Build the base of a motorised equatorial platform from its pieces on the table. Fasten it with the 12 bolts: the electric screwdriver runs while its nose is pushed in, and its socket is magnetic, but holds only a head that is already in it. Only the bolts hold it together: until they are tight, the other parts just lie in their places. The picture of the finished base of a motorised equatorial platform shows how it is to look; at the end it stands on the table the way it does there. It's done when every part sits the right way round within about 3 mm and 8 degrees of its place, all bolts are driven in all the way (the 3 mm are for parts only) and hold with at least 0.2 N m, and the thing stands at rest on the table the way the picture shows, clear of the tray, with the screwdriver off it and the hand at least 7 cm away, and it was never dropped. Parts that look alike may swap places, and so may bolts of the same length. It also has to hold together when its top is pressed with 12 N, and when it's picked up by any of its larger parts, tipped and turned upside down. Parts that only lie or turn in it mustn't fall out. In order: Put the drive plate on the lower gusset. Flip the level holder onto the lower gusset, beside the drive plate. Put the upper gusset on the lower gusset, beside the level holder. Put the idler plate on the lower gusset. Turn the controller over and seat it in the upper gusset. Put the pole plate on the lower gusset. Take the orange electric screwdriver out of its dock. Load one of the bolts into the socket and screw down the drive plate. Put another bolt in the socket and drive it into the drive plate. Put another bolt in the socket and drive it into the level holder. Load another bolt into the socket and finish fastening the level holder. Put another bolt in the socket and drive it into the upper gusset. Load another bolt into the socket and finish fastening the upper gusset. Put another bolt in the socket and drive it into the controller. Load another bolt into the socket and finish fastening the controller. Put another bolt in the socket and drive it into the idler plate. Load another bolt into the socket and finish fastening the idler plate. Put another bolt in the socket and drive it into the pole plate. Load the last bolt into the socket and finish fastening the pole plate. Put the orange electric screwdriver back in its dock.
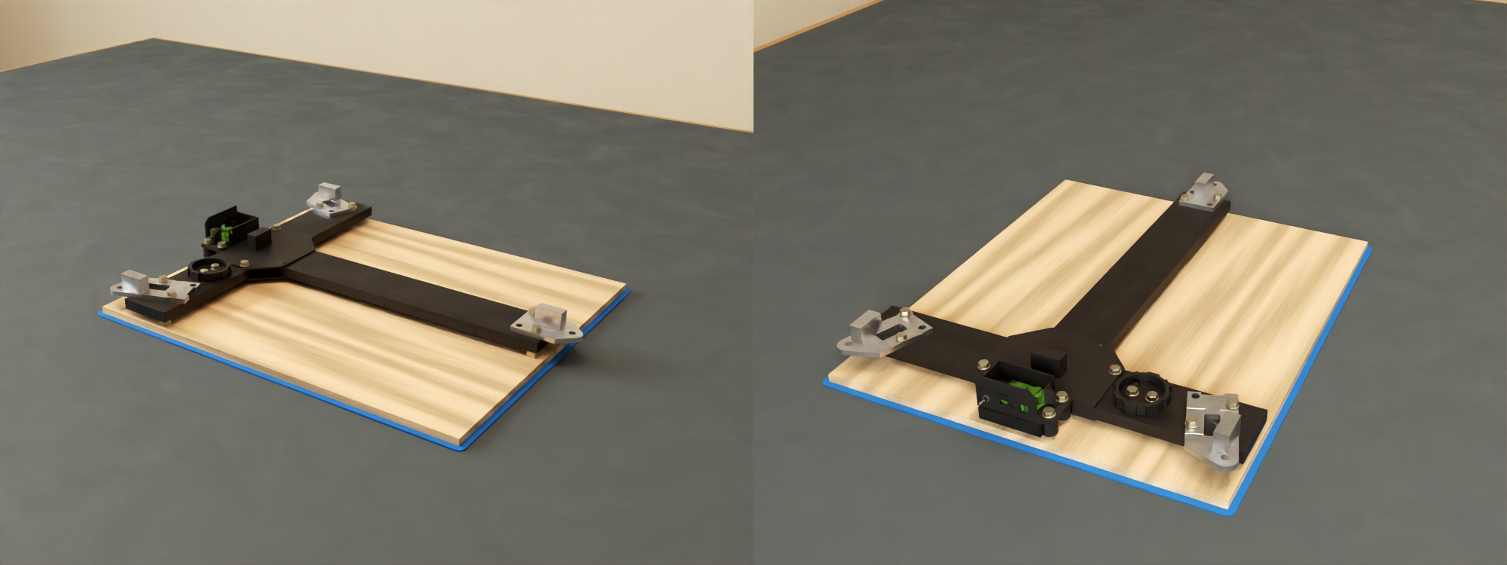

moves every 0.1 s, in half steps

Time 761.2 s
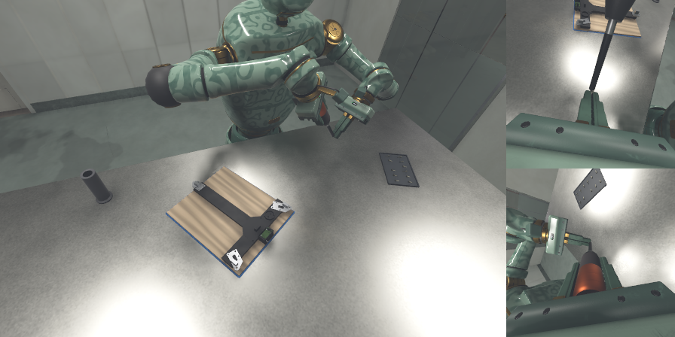C547 R549608403547581536473552419036e451575382 L566639416447573458438500578002e633636489

R499496502
hold
hold
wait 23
R499498504
R498500507
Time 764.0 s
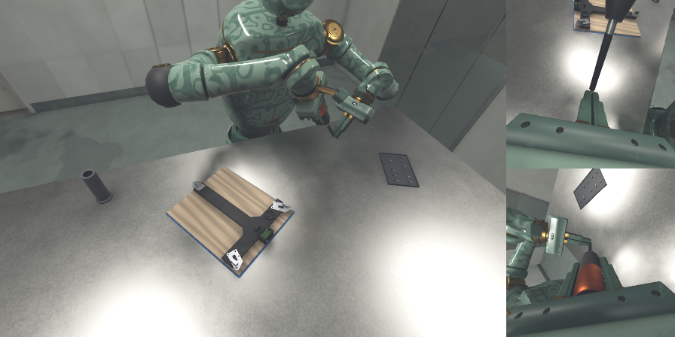C547 R549608403547581536473552419036e451575382 L566639416447573458438500578002e633636489

R500500506
R502498506
R505498503
R504500501
R500502500
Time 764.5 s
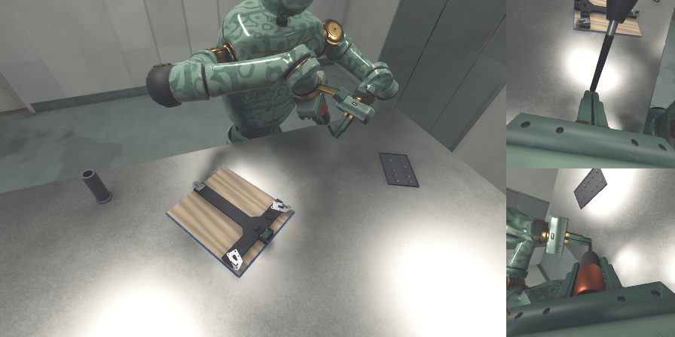C547 R549608403547581536473552419036e452574382 L566639416447573458438500578002e633636489

R496502499
R496502501
R497500505
hold
hold
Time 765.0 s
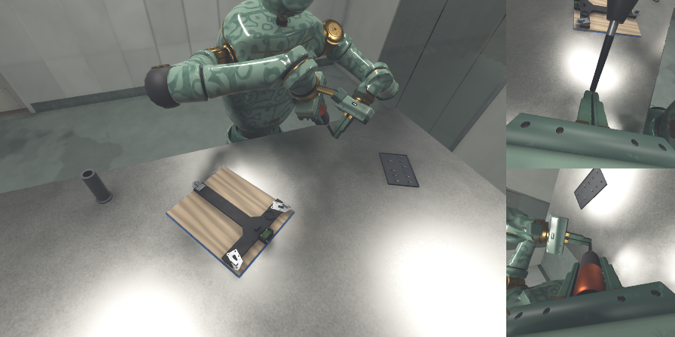C547 R549608403548580536473552419036e451575382 L566639416447573458438500578002e633636489

hold
hold
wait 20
R501500502498496501500
R501500502493486496500
R502500501485472490500
